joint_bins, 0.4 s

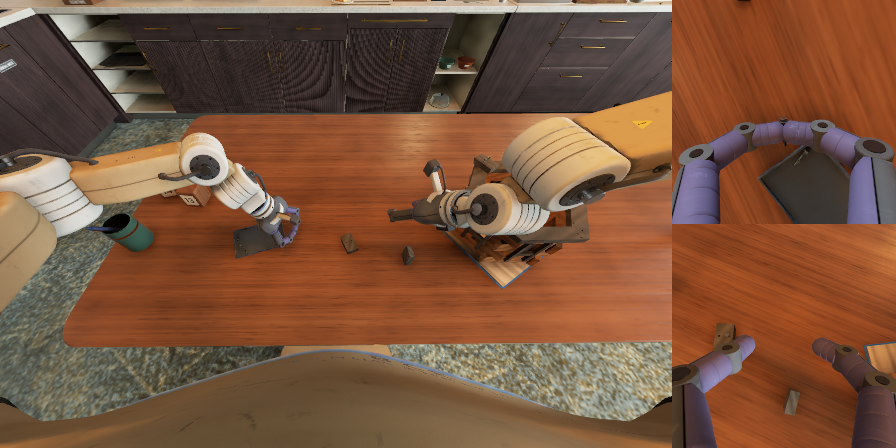R joints 108 33 -116 135 -57 -42 -108, 419 -159 180, 61 24 -75, 38 -92 1, 48, tips 0 -33 146, 0 32 146. L joints 76 27 -89 91 -62 -12 124, 435 114 52, 15 -33 -93, -90 35 -27, 0, tips 0 6 129, 0 -6 130. Torso joints 486. Base. Head 0 55. Camera 95 0 584, 57 0 -82, 0 -100 0

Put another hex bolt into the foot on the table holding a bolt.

128 128 128 128 128 128 128 98 128 128 128 128 128 128 107 134 143 140 154 115 152 1 128 128 128 128 128 128 128 128 128 128 128 128
